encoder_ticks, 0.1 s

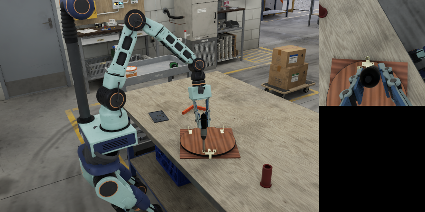R joints -11 21 -29 117 -12 44 94, 412 -188 943, -7 -31 -95, -98 21 0, 30. Torso joints 331. Base. Camera -314 -1274 1635, 38 83 -41, 90 -44 -6
1922,2286,1715,3383,1907,2546,3123,30,331,0,0,2048

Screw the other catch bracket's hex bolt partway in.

1924,2290,1716,3386,1910,2537,3122,16,331,0,0,2048
